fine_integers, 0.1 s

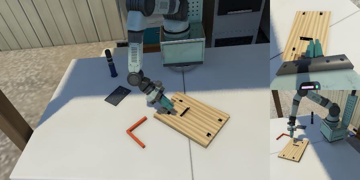R 476 -84 860, 25 69 -68, 94 -35 0, 6. Camera 1205 -51 1654, -72 -19 -67, -10 98 -16
47642,-8382,85994,-20730,-14380,-9031,623

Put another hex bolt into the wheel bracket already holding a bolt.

50142,-3941,85771,-18481,-14841,-9564,550
